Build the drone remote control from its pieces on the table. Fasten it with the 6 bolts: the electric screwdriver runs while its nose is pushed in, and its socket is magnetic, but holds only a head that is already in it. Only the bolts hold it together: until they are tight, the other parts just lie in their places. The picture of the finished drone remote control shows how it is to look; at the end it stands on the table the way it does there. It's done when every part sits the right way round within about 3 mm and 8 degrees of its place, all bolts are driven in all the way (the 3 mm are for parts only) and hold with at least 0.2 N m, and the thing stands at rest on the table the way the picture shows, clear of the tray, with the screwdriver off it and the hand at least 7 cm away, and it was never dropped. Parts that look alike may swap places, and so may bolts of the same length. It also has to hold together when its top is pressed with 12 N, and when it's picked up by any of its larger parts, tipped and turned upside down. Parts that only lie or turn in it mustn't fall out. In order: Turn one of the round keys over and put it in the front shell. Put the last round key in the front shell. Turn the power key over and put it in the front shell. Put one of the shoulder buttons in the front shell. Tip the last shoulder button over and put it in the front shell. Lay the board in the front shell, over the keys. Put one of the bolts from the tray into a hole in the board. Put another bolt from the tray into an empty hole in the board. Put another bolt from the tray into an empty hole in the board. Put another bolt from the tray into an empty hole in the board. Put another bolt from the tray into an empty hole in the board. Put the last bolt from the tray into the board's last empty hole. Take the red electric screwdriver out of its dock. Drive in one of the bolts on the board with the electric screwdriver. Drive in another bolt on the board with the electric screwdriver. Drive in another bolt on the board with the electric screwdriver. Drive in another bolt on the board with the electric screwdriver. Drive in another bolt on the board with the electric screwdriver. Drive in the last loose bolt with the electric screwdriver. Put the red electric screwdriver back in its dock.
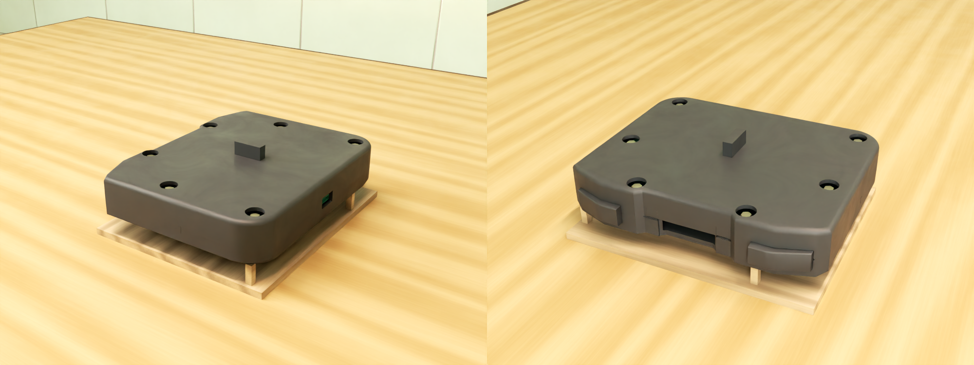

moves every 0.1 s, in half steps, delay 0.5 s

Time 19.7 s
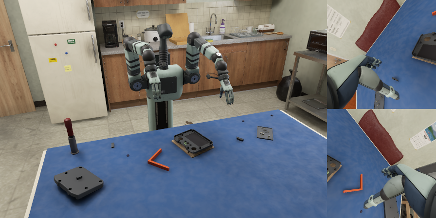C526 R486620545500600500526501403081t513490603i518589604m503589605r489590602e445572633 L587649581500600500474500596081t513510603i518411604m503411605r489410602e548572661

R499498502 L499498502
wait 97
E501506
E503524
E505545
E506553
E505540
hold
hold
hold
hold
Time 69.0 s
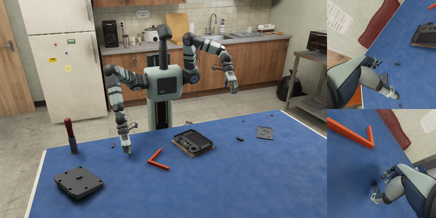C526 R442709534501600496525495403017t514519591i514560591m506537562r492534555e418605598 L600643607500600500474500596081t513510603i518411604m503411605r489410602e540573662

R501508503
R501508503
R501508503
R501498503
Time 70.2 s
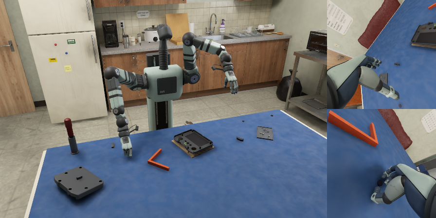C526 R443713534502600496525496403016t514520590i514560591m506537562r492534555e418608596 L600643607500600500474500596081t513510603i518411604m503411605r489410602e540573662

Rt500501500i500498500
Rt501504500i501495500
hold
Rt500504500
Rt500499500i500499500
Rt500501499i500497499m500500499r500500499
Rt500502499i500496499m500500497r500500497
R501500503t500503499
Rm500500497
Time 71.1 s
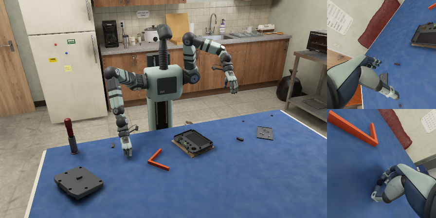C526 R443713534502600496525495403011t515523590i515555591m506537562r492534555e418608596 L599643607500600500474500596081t513510603i518411604m503411605r489410602e540573662

Rt500503499i500497499m500500497r500500498
Rr500500498
R499500502t500503500m500500497r500500498
Ri500497500r500500498
R499502502m500500498r500501498
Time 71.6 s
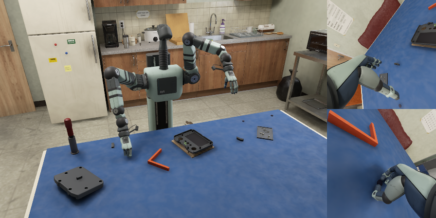C526 R443713534502600496525495403007t514525590i515552591m506537560r492534553e418608596 L599643607500600500474500596081t513510603i518411604m503411605r489410602e540573662

Rt500503499
R499500502i501496499
Rt501504499r500501499
Rm500501499
hold
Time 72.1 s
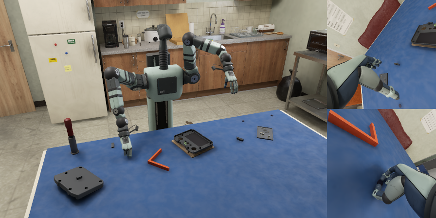C526 R443713534502600496525495403005t514526590i515551591m506537555r492534550e418608595 L600643607500600500474500596081t513510603i518411604m503411605r489410602e540573662

R501500503
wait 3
Re537492489
Ri500496498
hold
R499492502t500503499
R497480501
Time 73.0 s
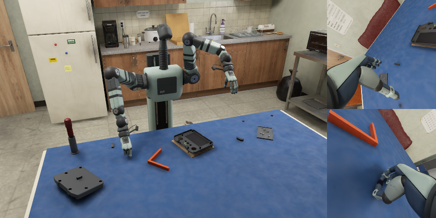C526 R443713534502600496525495403005t515526590i516551591m506538554r492536548e418608595 L600643607500600500474500596081t513510603i518411604m503411605r489410602e540573662

R498464499t500504499
R502448501
R503436503
R501428504
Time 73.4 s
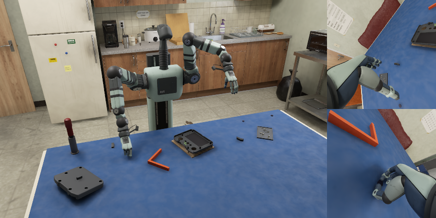C526 R443713534502600496525495403005t515526590i515550591m506538554r492536548e423606594 L600644607500600500474500596081t513510603i518411604m503411605r489410602e540573662

R499430502
R500440500
R502456501
R502468501
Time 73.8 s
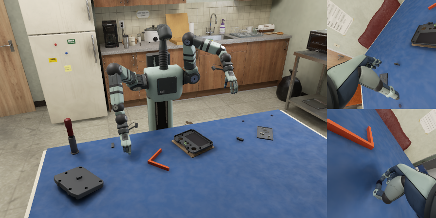C526 R443706533502600496525495403004t515527590i515549591m506538554r492536548e423601598 L599643607500600500474500596081t513510603i518411604m503411605r489410602e540573662

R502482501
R501492503
hold
hold
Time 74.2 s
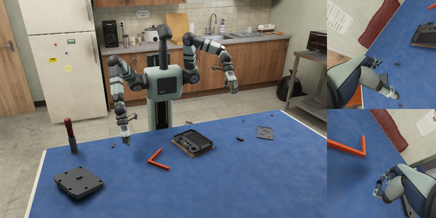C526 R443692534502600496525495403004t515527590i515549591m506538554r492536548e423593606 L600643607500600500474500596081t513510603i518411604m503411605r489410602e540573662

hold
hold
hold
hold
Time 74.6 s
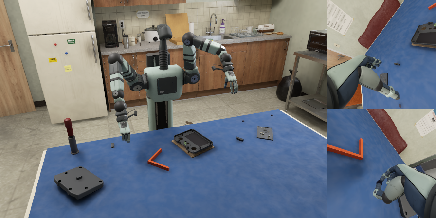C526 R443688534502600496525495403004t515527590i515549591m506538554r492536548e424590608 L600643607500600500474500596081t513510603i518411604m503411605r489410602e540573662

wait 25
R503498503
R515498507500496500500i500497499
R532496512500494500500
R553496517500492500500t500504498
R573494522499492502500
R584496525501490503500
R594496529502488501500
R596500529502488501500
R593502530502488501500
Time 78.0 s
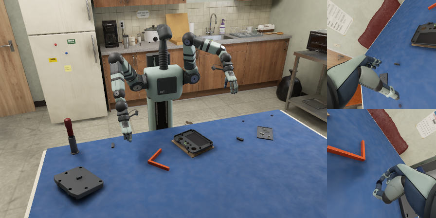C526 R446687535502600496528496404004t515527590i515549591m506538554r492536548e425590608 L599643607500600500474500596081t513510603i518411604m503411605r489410602e540573662

R594502529502488501500
R594502529502488501500
R594504527502488501500
R594504527502488501500
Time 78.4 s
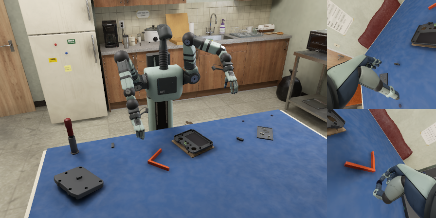C526 R464687540501600497535496406004t514527590i515550591m506538554r492536548e435587608 L600644607500600500474500596081t513510603i518411604m503411605r489410602e540573662

R594508527500490500500
R594512527500490500500t501504499i501496499
R590520527500492500500
R586528528500492500500
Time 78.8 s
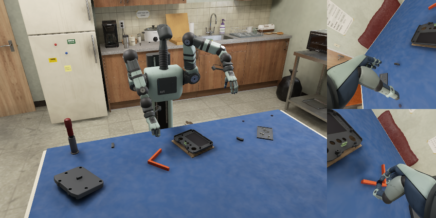C526 R485688546500600498544498410004t514527590i515550591m506538554r492536548e448586607 L600644607500600500474500596081t513510603i518411604m503411605r489410602e540573662

R570532523
R553534519501498498500
R530532512
R515524507
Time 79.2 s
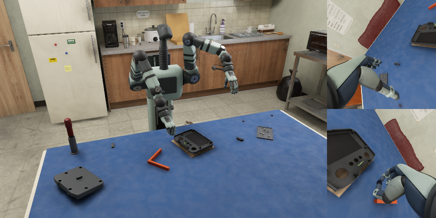C526 R507690551500600499551499414004t514527590i515550591m506538554r492536548e462588608 L600644607500600500474500596081t513510603i518411604m503411605r489410602e540573662

R503512503500500500500
hold
hold
hold
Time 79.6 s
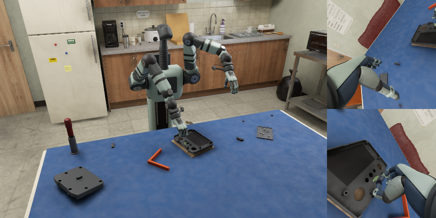C526 R523697556500600500554500416003t515528590i516549592m506538554r492536548e475594607 L600644607500600500474500596081t513510603i518411604m503411605r489410602e540573662

hold
Ri500496498
hold
hold
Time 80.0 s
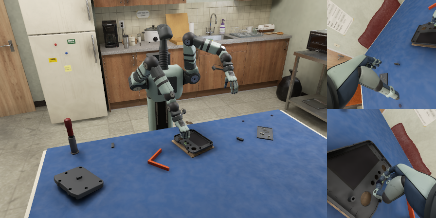C526 R525700557500600500554500416003t515528590i516549592m506538554r492536548e477597606 L600644607500600500474500596081t513510603i518411604m503411605r489410602e540573662

hold
hold
hold
hold
hold
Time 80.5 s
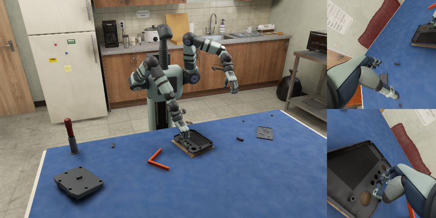C526 R525700557500600500554500416003t515528590i515549592m506538554r492536548e477596606 L600644607500600500474500596081t513510603i518411604m503411605r489410602e540573662

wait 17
R499502502
R502506501
R502508501
R502510501
R502510501e498512487
R502508501
R502508501t500504498e497512489
R502510501
R500510500
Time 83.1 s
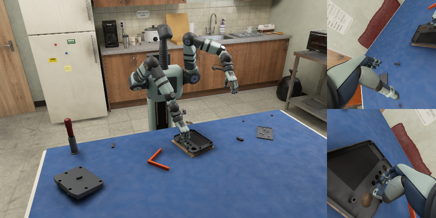C526 R525702557500600500554500416003t515528590i515549592m506538554r492536548e478597605 L600644607500600500474500596081t513510603i518411604m503411605r489410602e540573662

R497510501e496512488
R497510501
R497498501i501496498
hold
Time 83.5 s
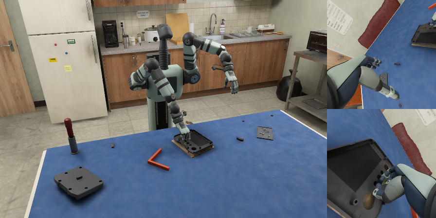C526 R526704557500600500554500416003t515528590i515549592m506538554r492536548e477600603 L600644607500600500474500596081t513510603i518411604m503411605r489410602e540573662

hold
hold
hold
hold
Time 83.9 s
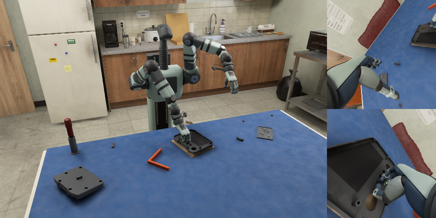C526 R526706556500600500554500416004t515527590i515549591m506538554r492536548e477601601 L600644607500600500474500596081t513510603i518411604m503411605r489410602e540573662

hold
hold
hold
R499500502
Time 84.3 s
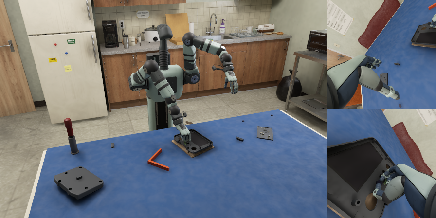C526 R526706556500600500554500416004t515527590i516549592m506538554r492536548e477601602 L600644607500600500474500596081t513510603i518411604m503411605r489410602e540573662

hold
R499502502
R500502500
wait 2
R499500502
R499500504
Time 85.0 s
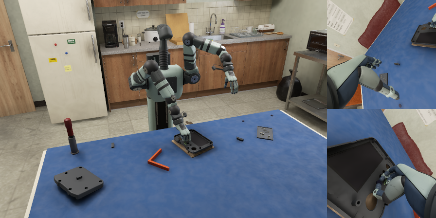C526 R526706557500600500554500416004t515527590i516549592m506538554r492536548e477601602 L600644607500600500474500596081t513510603i518411604m503411605r489410602e540573662

R497502503
R496500501
hold
R497500501
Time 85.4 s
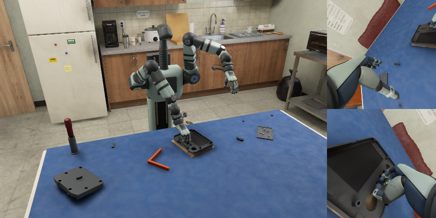C526 R526706556500600500554500416004t515527590i516549591m506538554r492536548e477602601 L600644607500600500474500596081t513510603i518411604m503411605r489410602e540573662

hold
hold
hold
hold
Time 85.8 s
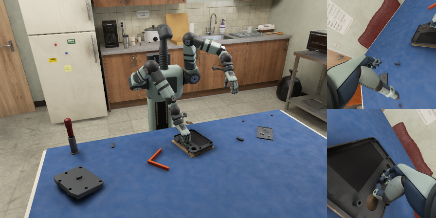C526 R526706557500600500554500416004t515527590i516549592m506538554r492536548e477602601 L600644607500600500474500596081t513510603i518411604m503411605r489410602e540573662

hold
Re507500504
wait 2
R497498501
R498496499t500503499i500497498
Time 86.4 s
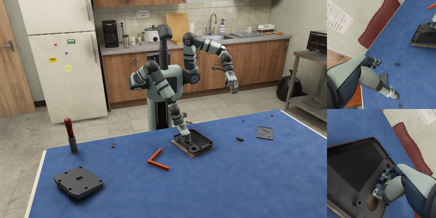C526 R526706557500600500554500416004t515527590i516549592m506538554r492536548e477602601 L600644607500600500474500596081t513510603i518411604m503411605r489410602e540573662

Rt500501500i500499500
Rt500499500i500501500
hold
Rt500498500i500502500
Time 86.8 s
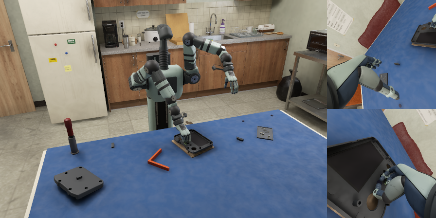C526 R526706557500600500554500416004t515527590i516549592m506538554r492536548e478602602 L600644607500600500474500596081t513510603i518411604m503411605r489410602e540573662

Ri500502500
Rt500496500i500504500
Rt499494500i499507500m500499503r500499503
Rt500495500m500500505r500499504
